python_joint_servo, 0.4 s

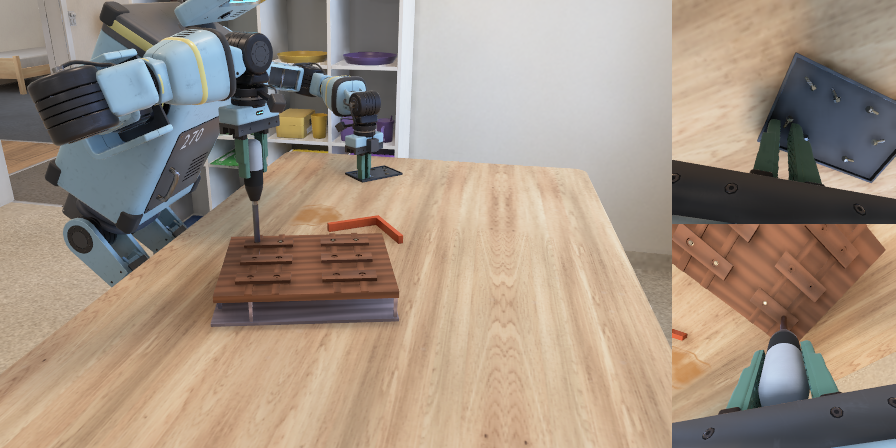R joints 143 69 -93 133 -72 98 -95, 364 -289 977, 0 0 -100, -34 -94 0, 36. L joints 91 69 -72 116 -104 86 -168, 440 352 777, 0 0 -100, 56 83 0, 10. Torso joints 349. Base. Camera 779 -1251 1286, -24 89 -38, 97 25 -1
right.servo_j([2.502, 1.203, -1.618, 2.321, -1.254, 1.707, -1.659])
right.gripper.move(0.036)
left.servo_j([1.593, 1.196, -1.252, 2.019, -1.811, 1.499, -2.932])
left.gripper.move(0.010)
torso.move(0.349)
base.move(0.000, 0.000, 0.000)

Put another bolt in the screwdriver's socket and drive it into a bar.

right.servo_j([2.494, 1.206, -1.625, 2.326, -1.265, 1.698, -1.658])
right.gripper.move(0.001)
